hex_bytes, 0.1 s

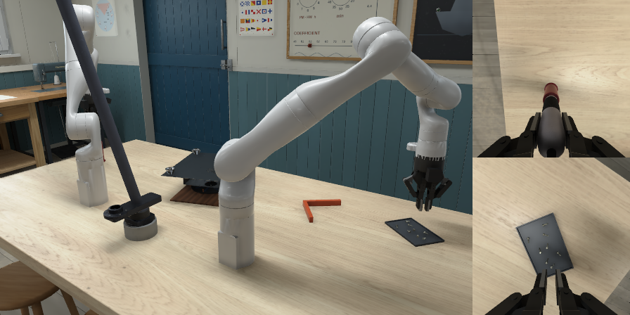R 530 491 1041, 0 100 -1, 99 0 -13, 12. L -671 414 1809, 0 100 0, 79 0 -61, 31. Camera 599, -1 31 95, 100 2 0

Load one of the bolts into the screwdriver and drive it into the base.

7F883083D7FB7FF6A8DAB801801800800800800C00
